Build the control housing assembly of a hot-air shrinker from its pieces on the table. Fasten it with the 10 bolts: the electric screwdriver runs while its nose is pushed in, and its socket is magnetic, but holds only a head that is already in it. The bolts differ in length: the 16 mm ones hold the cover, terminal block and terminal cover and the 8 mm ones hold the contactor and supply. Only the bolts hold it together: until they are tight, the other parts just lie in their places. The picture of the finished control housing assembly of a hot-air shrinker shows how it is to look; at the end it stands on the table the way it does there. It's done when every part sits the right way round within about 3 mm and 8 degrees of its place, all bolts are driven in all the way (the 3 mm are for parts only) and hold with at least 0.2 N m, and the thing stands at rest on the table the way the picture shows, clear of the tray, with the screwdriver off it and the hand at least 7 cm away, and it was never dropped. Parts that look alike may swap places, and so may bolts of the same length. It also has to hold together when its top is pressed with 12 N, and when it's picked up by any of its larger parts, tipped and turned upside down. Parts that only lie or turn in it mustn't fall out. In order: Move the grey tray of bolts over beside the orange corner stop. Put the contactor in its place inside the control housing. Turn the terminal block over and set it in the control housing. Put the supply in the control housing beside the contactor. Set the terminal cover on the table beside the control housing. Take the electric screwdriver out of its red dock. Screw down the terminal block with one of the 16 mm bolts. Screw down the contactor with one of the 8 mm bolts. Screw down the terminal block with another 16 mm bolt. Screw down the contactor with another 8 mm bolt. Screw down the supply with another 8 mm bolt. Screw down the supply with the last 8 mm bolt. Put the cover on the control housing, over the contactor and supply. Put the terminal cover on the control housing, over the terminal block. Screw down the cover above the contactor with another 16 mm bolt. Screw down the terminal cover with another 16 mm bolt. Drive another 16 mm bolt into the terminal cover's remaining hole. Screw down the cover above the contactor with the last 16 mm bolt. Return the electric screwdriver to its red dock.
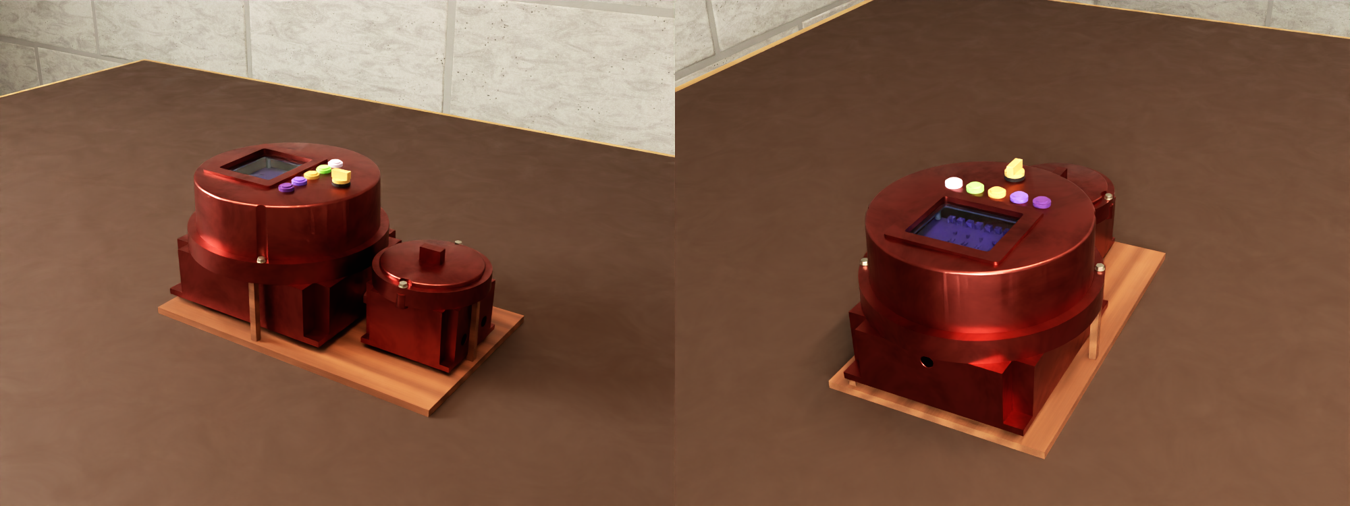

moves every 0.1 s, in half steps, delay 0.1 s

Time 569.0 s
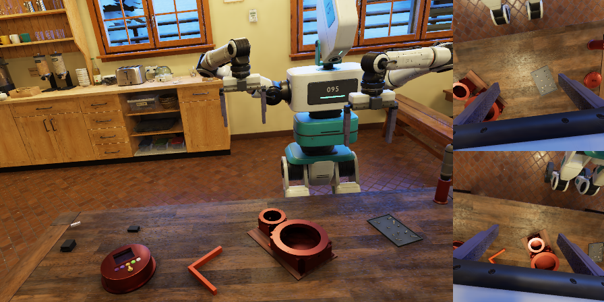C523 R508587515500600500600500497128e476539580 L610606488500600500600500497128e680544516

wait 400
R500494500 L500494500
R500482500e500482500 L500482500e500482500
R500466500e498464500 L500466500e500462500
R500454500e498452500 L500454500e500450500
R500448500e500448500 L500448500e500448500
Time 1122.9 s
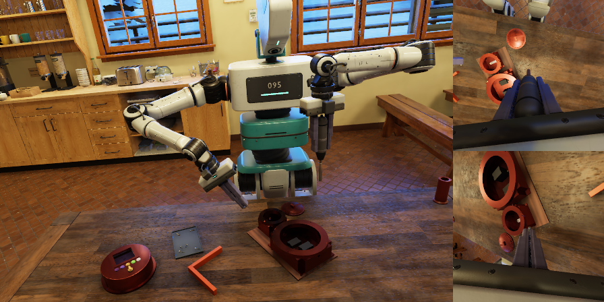C523 R507646474559580497419559499002e409573520 L567601477500600500596500529036e642537488

R585482509459452475500
R587484507457454475500
R585486507455456473500
R585488507451460474500
R587488507449462475500
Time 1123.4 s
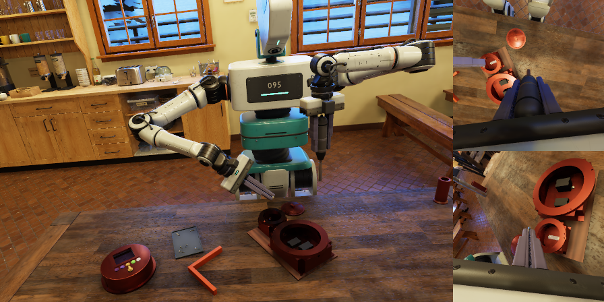C523 R530642476578563497448562442002e414583515 L567602477500600500596500529036e641537488

R587490509447464475500
R585492507444466473500
R583494508444470473500
R581496508445474475500
R577498509445478477500
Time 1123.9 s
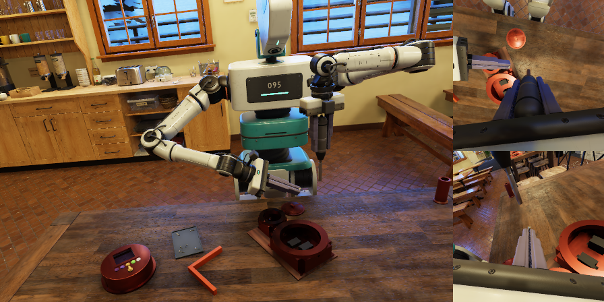C523 R554640478592540497483530406002e425599512 L567601477500600500596500529036e641537488

R571498510449480478500
R552498507461486485500
R533500504474492490500
R516500501487496494500
hold
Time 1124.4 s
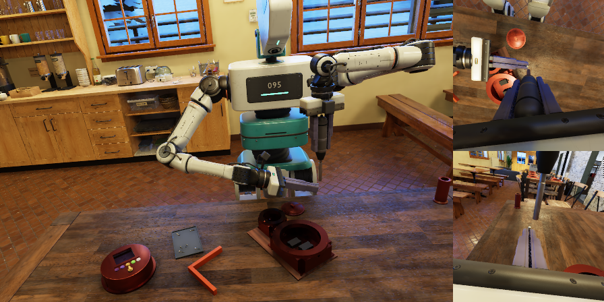C523 R567639479596527497497500400002e435611514 L567602477500600500596500529036e641537488

hold
hold
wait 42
L500498502500504500500
L499504506500514500500
L497508509500522500500
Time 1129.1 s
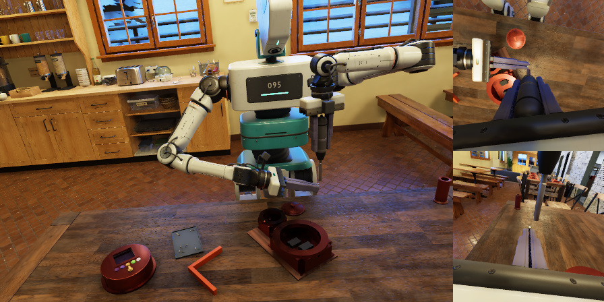C523 R567639479596527497497500400002e435611514 L567602478500600500597500524036e642537487

L496510511500526500500
L497508509500528500500
L499506506500528500500
L501506504500530500500
L500506502500540500500
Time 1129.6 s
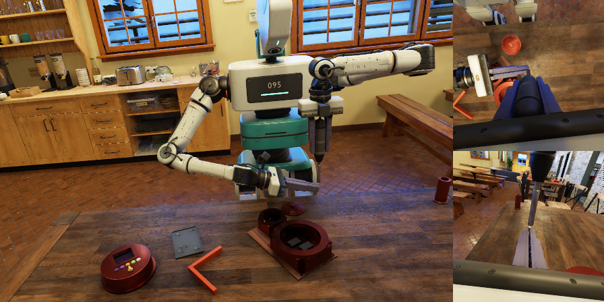C523 R567639479596527497497500400002e435611514 L567605479500600500600500497036e641540487

L500504502500542500500
L500502500500526500500
L500502500500504500500
L500500500500486500500
R500498500 L500500500500484500500
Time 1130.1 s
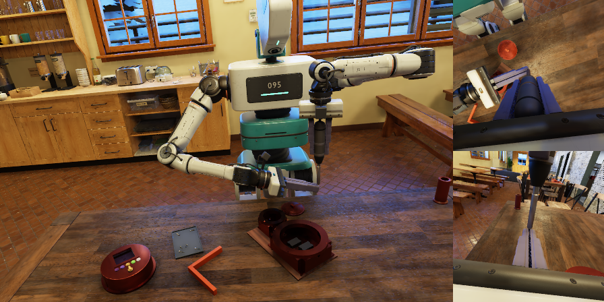C523 R567639479596527497497500400002e435611514 L567606479500600500598500482036e642542486

L500498500500504500500e502494502
L500498500500522500500
L500498502500528500500
L500500502500520500500
L500500500500496500500
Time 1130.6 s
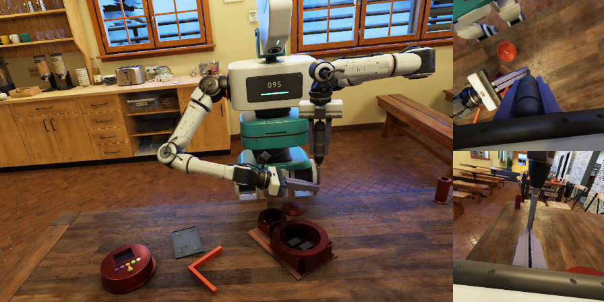C523 R567639479596527497497500400002e435611514 L567606480500600500595500469036e642542486

L500498500500478500500
L500498500500476500500
L500500500500484500500
L500500500500500500500
L500500500500510500500
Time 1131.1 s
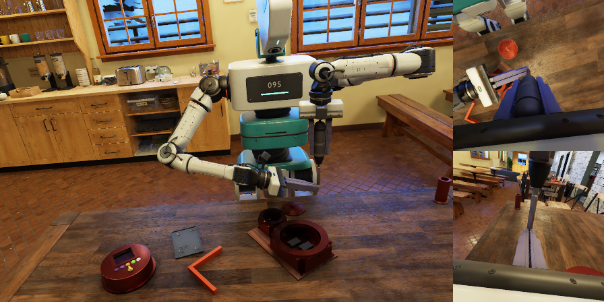C523 R567639479596527497497500400001e435611514 L567607479500600500598500481036e642541486

L500500502500508500500
hold
hold
R500498500
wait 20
R500500500500500500515
R500500500500500500507
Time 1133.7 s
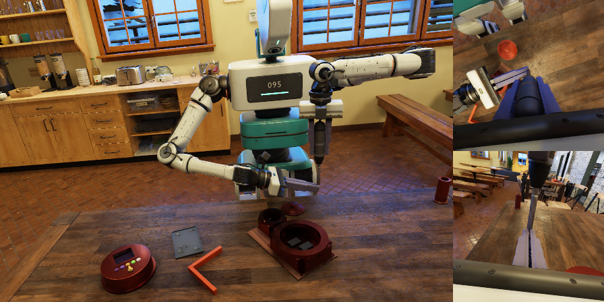C523 R567639479596527497497500400002e435611514 L567607480500600499598500478036e642542486

hold
hold
hold
hold
R498500500
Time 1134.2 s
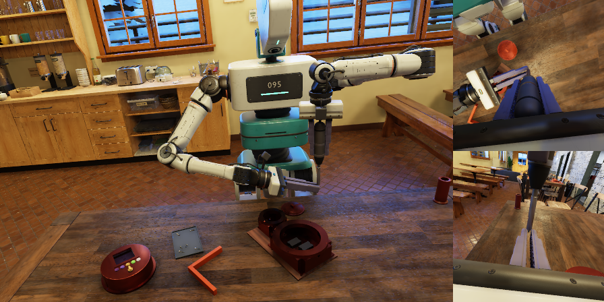C523 R567639479596527497497500400007e435611514 L567607480500600500598500478036e642542486

R492500501
R486500502
R480500502
R478500502
R482500501
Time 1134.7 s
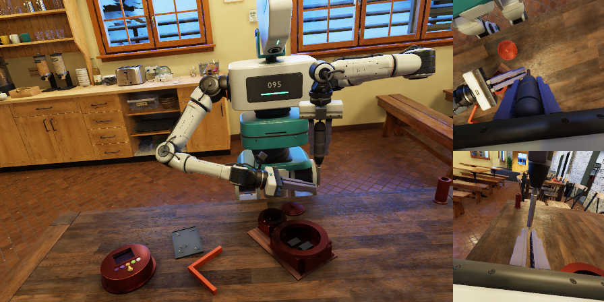C523 R563639480596527497497500400007e432610517 L567607480500600500598500478036e642542486

R490500500
R496500501
hold
hold
hold
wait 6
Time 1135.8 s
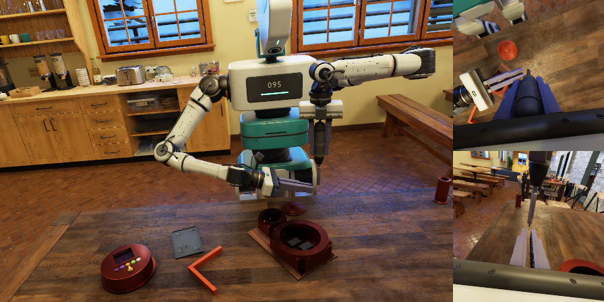C523 R561639480596527497497500400007e431610518 L567607480500600500598500478036e642542486

hold
hold
hold
hold
hold
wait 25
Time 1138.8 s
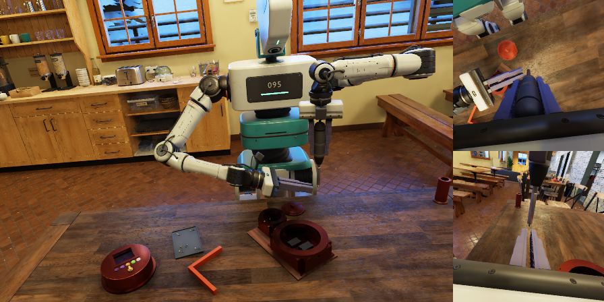C523 R561639480596527497497500400007e431610518 L567607480500600500598500478036e642542486

hold
hold
hold
hold
hold
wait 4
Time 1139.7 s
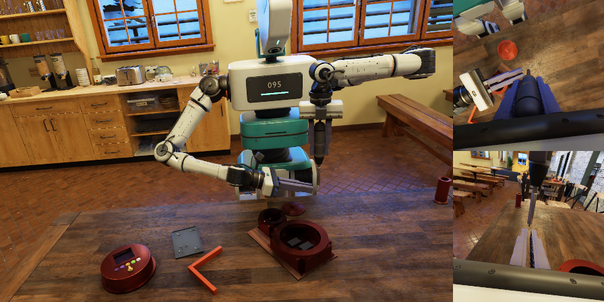C523 R561639480596527497497500400007e431610518 L567607480500600500598500478036e642542486

hold
hold
hold
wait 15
R498500498502502502500 L500496498
R489500498509504503500 L499492496
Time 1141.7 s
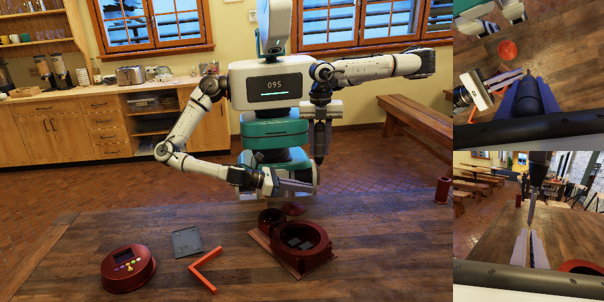C523 R561639480596527497496501400007e431610518 L567607480500600500598500478036e642542486

R479500496521506506500 L496490489
R464500492539512511500 L489496473
R451500486549518514500 L482506454
R443500486556522517500e463436484 L476520431e472510481
R439502486562526517500 L471532418498500502500
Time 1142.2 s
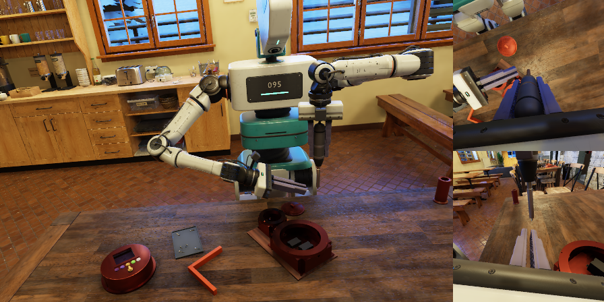C523 R552640477593537496484531406007e423598514 L564607472500600500598500478036e637543483

R436504485562528519500 L469534414
R436506485560530520500 L469536414
R436504485558534518500 L468536412496500503500e453518478
R437506487558536518500 L469540418
R439508486558538518500e482456503 L476544435
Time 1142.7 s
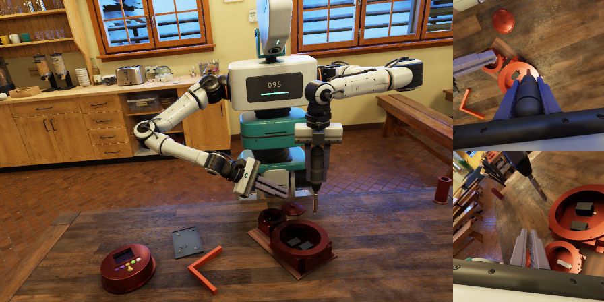C523 R534641473584555496452570446007e415584514 L556618448499600500597501478036e625549476

R439508486556540519500 L484552454
R439512486552542519500 L492560475
R436514485550544520500 L497560492
R436512485550546520500 L498546500
R436512485548548520500 L498530502
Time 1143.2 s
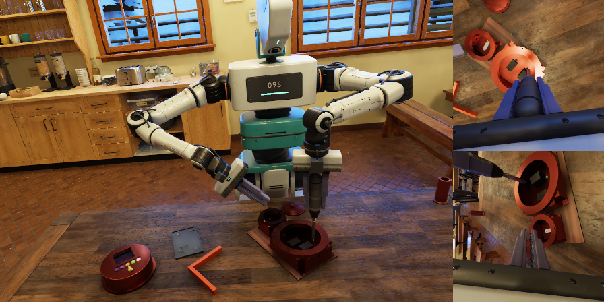C523 R517643469571570497431571509007e412575516 L553634440499600499597501478036e620557474

R436514485546550518500 L500516500
R434514485542552519500 L500506500
R435516487540552521500
R437516487540554519500
R436518485538558520500
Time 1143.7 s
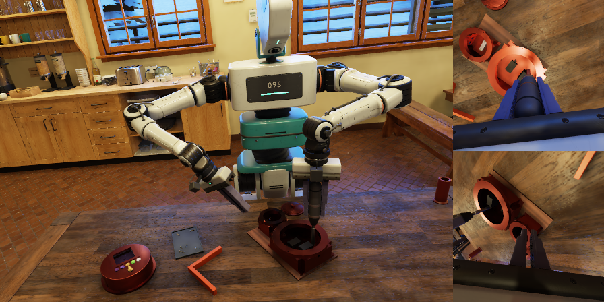C523 R499647465556583498439543567007e410570518 L553637440498600499597501478036e620559474

R434520485534558520500e498482498
R434520485532558521500
R434520485530560519500
R434520485526562520500
R434522485524562520500
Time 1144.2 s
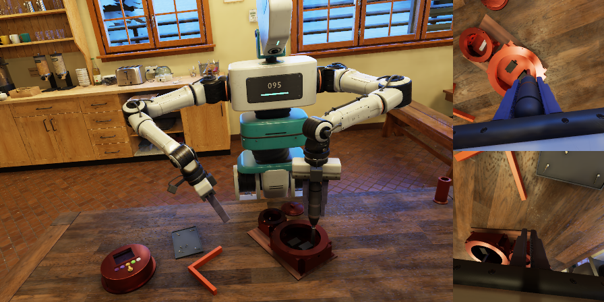C523 R479653460537593498489507599007e409567518 L553637440499600499597501478036e620559474

R434522485522564520500
R434524485520564521500
R434524483518566521500
R434526485514566520500
R434528485512566520500e506496489
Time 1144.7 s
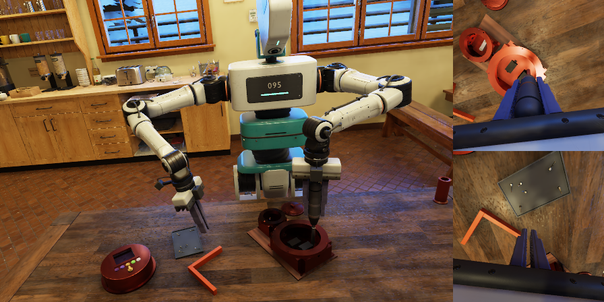C523 R463659456520598498544493590007e410567516 L553637440499600499597501478036e620559474

R441524488509556519500
R466514492504534511500
R486508499501516506500
R493502497500508502500
R505502495500504502500e501534506
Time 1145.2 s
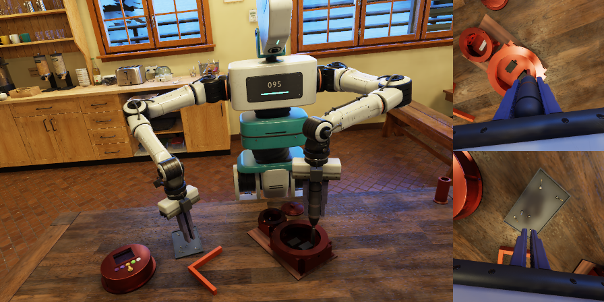C523 R452664454508600499573495568007e411567514 L553637440498600499597501478036e620558474

R507504495500504502500e501568518
R490506500500508502500e501578530
R481502497499510504500e507572529 L500496500
R489500494499508504500e514568522
R493502495500508502500e520568519
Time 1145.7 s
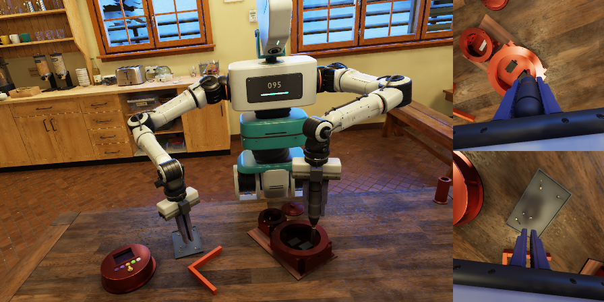C523 R450665453505600499578497563007e413586520 L553637440498600499597501478036e620559474

R486506502500510502500e520562521
R484506503501510504500e515542516
R489504498501510504500e513528506
R493502495501510504500e515526503
R487504496501512504500e523540506
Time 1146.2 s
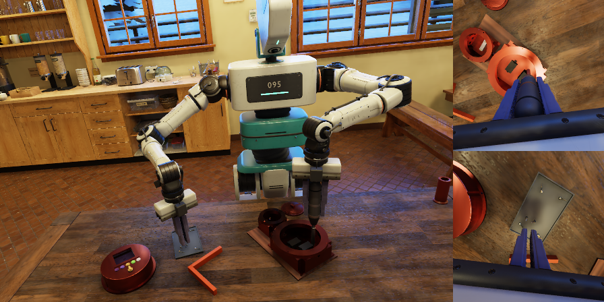C523 R447666453503600499583498555007e417597523 L553637440498600499597501478036e620558474

R484508499501516506500e530550509
R490506500501512504500
R496502499
hold
hold
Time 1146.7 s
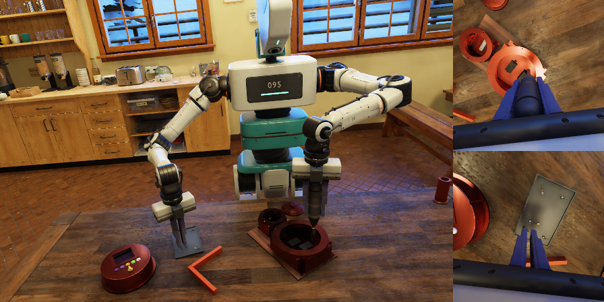C523 R445667453500600500588500548007e421604525 L553637440498600499597501478036e620559474

hold
hold
hold
hold
hold
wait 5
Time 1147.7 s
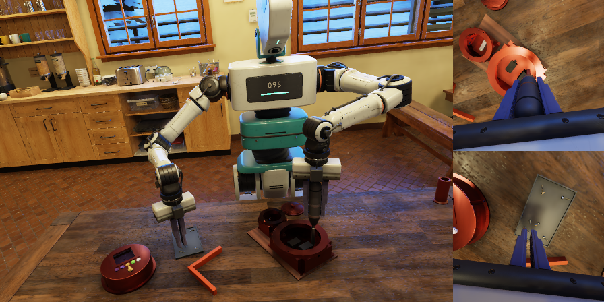C523 R445667453500600500588500548007e421604524 L553637440498600499597501478036e620559474

hold
hold
hold
hold
hold
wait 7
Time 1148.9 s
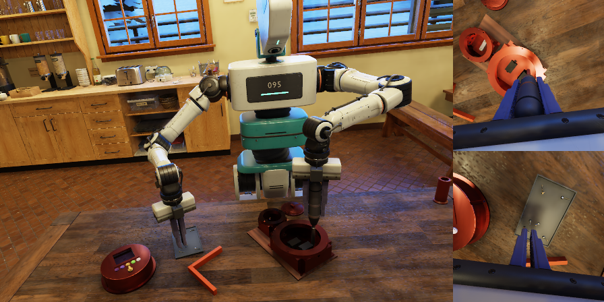C523 R445667453500600500588500548007e421604524 L553637440498600499597501478036e620559474

hold
hold
hold
hold
hold
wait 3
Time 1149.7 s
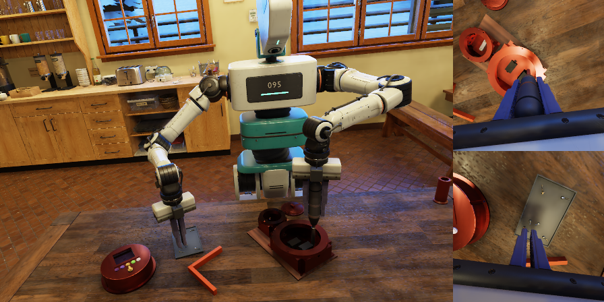C523 R445667453500600500588500548007e421604524 L553637440498600499597501478036e620559474

hold
hold
hold
hold
hold
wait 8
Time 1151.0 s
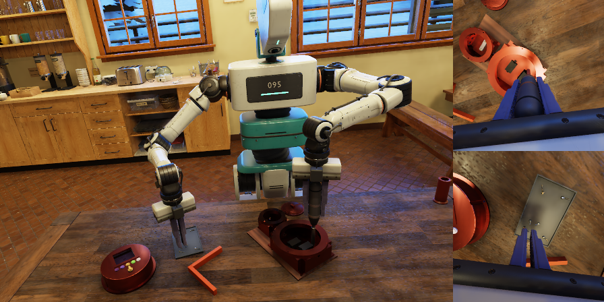C523 R445667453500600500588500548007e421604524 L553637440498600499597501478036e620559474

hold
hold
hold
hold
hold
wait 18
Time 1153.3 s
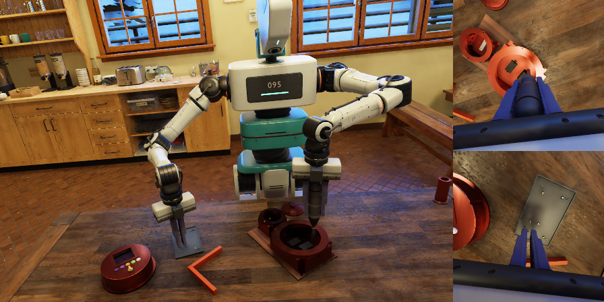C523 R445667453500600500588500548007e421604524 L553637440498600499597501478036e620559474

hold
hold
hold
hold
hold
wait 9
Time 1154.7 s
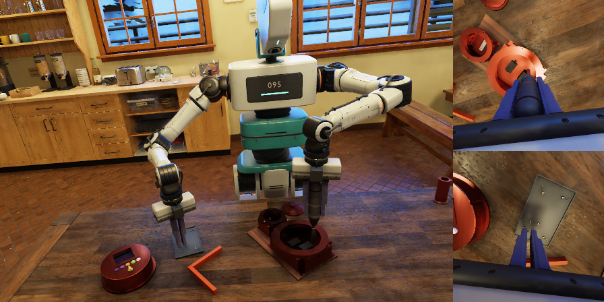C523 R445667453500600500588500548007e421604524 L553637440498600499597501478036e620559474

hold
hold
hold
hold
hold
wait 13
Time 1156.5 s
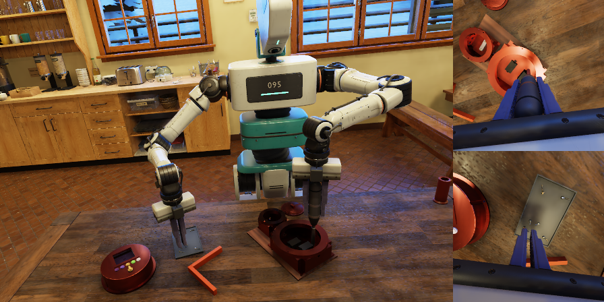C523 R445667453500600500588500548007e421604524 L553637440498600499597501478036e620559474

hold
hold
hold
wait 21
R500500502500498502505 L500498500
R499502504505496503500 L498500498
